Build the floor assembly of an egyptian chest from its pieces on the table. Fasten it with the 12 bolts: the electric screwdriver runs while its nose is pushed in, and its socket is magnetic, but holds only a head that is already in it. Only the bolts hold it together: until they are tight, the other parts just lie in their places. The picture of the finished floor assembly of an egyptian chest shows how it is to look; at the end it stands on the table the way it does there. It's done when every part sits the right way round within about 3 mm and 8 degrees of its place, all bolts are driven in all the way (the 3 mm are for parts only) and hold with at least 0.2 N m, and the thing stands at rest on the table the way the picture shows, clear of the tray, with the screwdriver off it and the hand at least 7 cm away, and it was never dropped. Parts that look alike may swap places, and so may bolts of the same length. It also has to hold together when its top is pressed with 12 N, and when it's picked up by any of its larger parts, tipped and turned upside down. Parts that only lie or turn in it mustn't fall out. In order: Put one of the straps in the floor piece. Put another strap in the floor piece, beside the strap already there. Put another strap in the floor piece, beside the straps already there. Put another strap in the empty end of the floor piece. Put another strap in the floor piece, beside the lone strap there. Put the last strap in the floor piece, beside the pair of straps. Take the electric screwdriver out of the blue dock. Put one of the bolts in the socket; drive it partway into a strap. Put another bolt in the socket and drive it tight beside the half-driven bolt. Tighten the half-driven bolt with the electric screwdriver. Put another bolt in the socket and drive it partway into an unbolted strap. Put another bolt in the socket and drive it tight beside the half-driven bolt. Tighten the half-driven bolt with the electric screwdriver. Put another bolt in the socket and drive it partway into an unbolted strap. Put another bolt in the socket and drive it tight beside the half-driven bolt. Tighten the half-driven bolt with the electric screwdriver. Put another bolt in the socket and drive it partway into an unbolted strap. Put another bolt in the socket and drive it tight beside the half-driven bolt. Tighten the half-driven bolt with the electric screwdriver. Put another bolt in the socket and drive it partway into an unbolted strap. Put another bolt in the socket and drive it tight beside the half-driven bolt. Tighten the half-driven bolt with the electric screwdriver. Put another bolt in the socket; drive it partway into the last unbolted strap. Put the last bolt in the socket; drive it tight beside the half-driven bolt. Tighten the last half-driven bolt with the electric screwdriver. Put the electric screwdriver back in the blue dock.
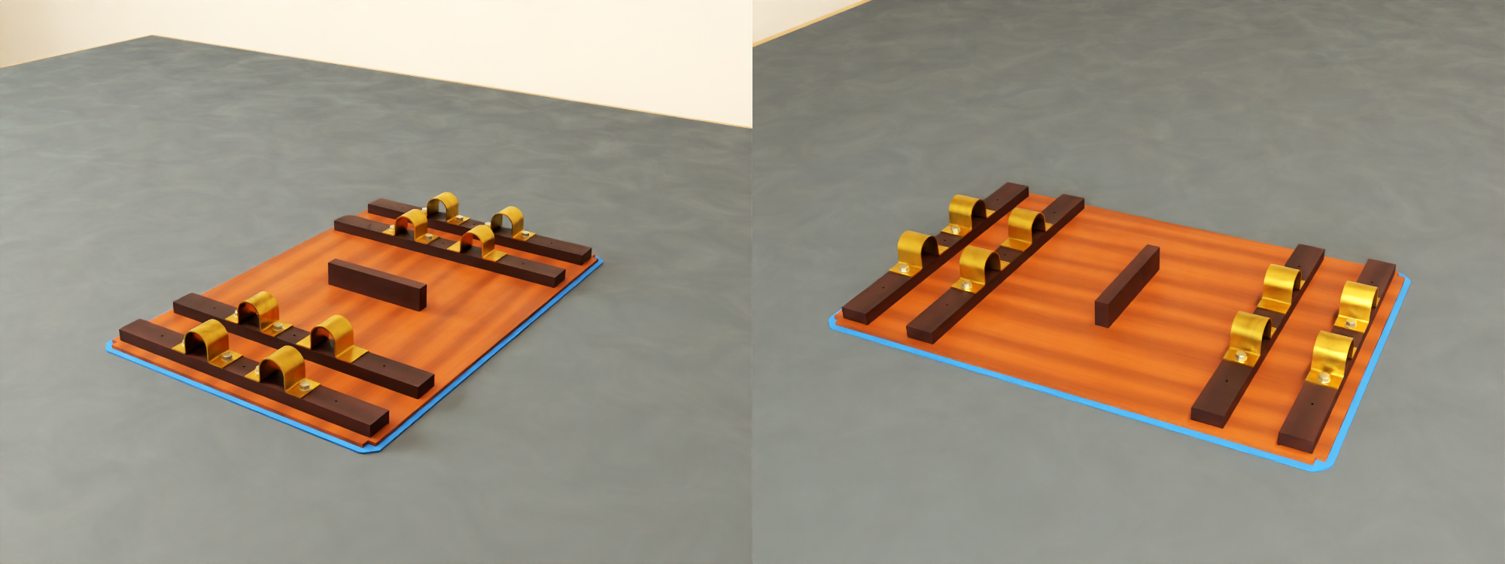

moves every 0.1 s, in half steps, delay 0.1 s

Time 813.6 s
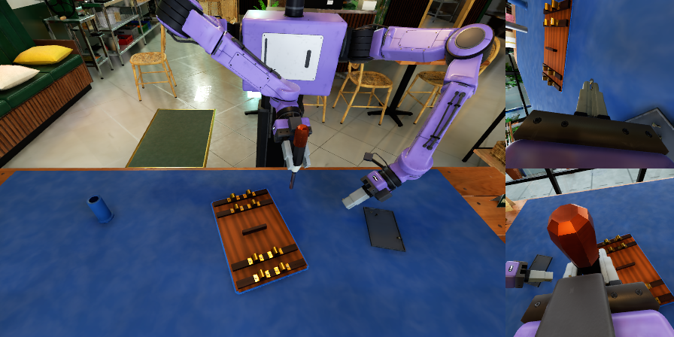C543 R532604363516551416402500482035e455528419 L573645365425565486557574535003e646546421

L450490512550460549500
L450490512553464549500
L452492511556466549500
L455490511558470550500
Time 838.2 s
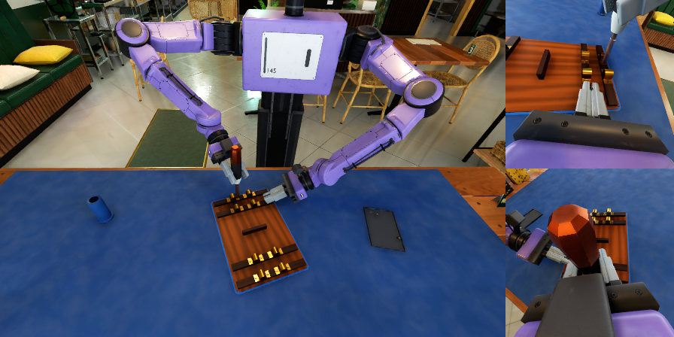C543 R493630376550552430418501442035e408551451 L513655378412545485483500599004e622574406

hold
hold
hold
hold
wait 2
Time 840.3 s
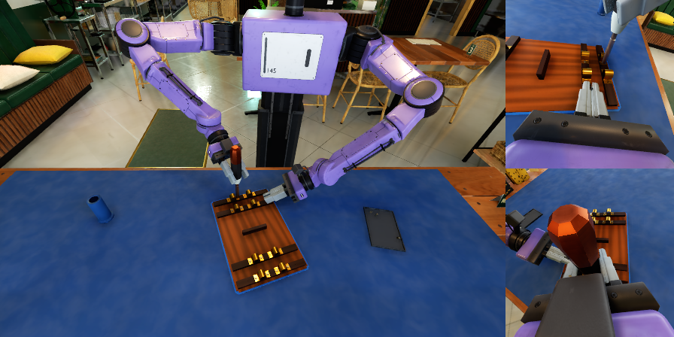C543 R493630376550552431418501442035e408551451 L513655378412545485483500599004e622574406

hold
hold
hold
hold
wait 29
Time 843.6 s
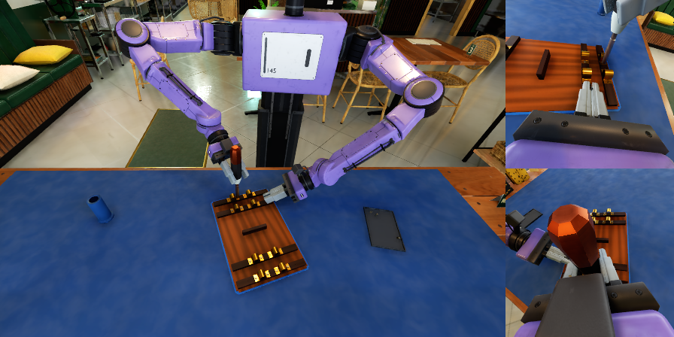C543 R493630376550552431418501442035e408551451 L513655378412545485483500599004e622574406

hold
hold
hold
hold
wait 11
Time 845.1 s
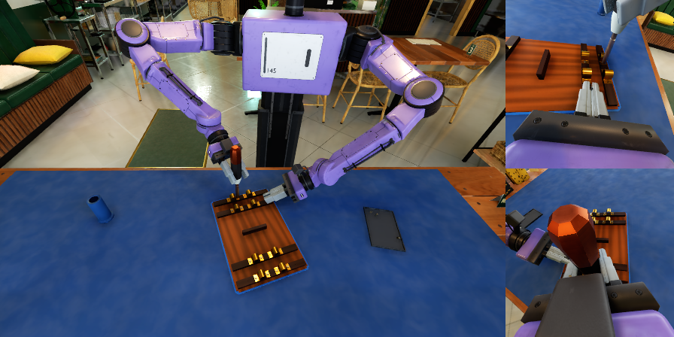C543 R493630376550552431418501442035e408551451 L513655378412545485483500599004e622574406

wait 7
R500498500
R500494500
R500486500
R500476500
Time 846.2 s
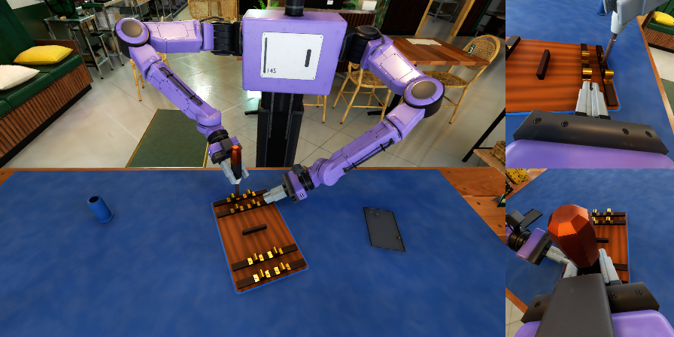C543 R493629376549552430418500442035e408551451 L513655378412545485483500599004e622574406

R500468503
R501458501
R503446500
R503432500e501454521
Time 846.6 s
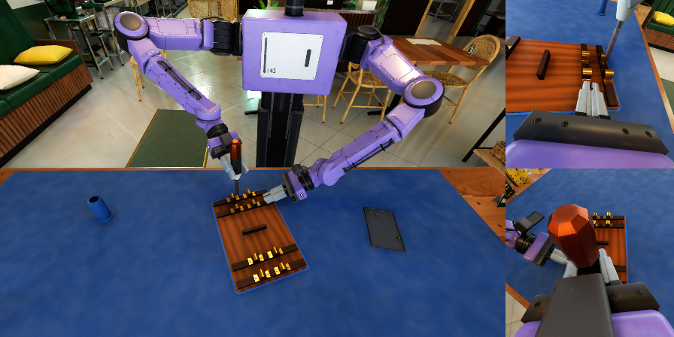C543 R493622376549552430418500442035e408546453 L513655378412545485483500599004e622574406

R507424499500502500500 L504504501
R517426494501506501500 L508492503
R534436486501510501500 L517478503
R555452479503516503500 L524458502
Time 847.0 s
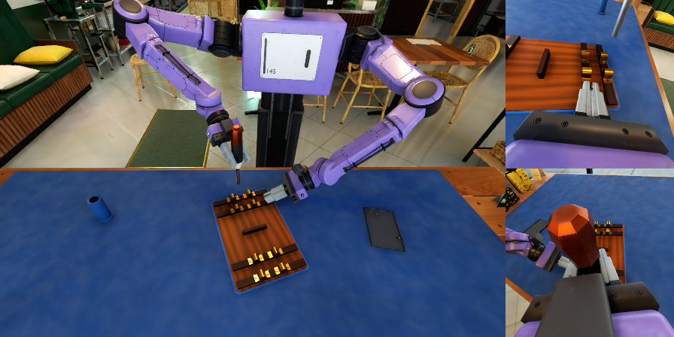C543 R495610375547553429417500445035e410535453 L514654379412546485483500599004e624573407

R572466474503522503500 L535448499496498496506
R589476468501528501500e600454393 L550452491492496489500
R599482464501532501500 L565464484483494480500
R605486464500534500500 L584478474476492470500
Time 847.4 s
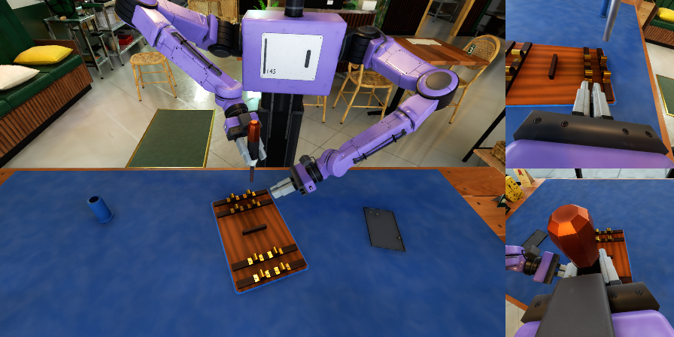C543 R508606370535554424409500458035e426526437 L521646377416550481481506598009e633568411

R606488466497534500500e641480406 L604490463466488460500
R601488468494532500500 L622498447461484452500
R589490474496528499500 L632500440455482446500
R568492481496520499500 L633500439455482443500
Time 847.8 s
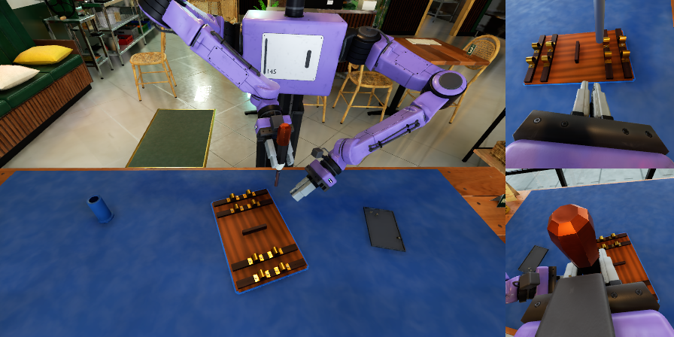C543 R525604364520553418403499476035e449523423 L541645370433564463479531593009e647573423

R547494488499514499500 L632500440458484443500e539486540
R524496493 L632500443467486443500
L633500445479490442500
L633502447492492441500
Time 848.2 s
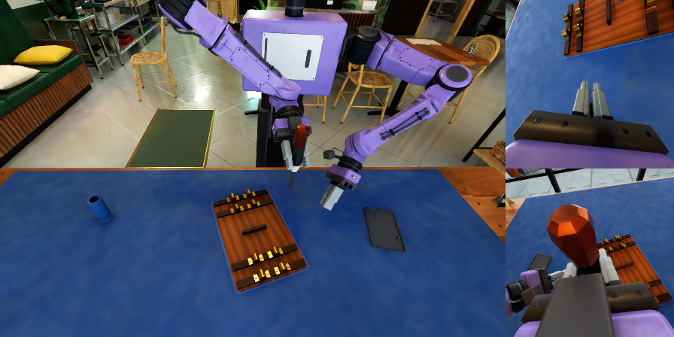C543 R531604363515553416402500482035e458523420 L564644360460573444487555582009e653570429

L633504450505496439500e506462497
L633510456519498439500
L636510459532500441500
R501496501 L636508459543500441500
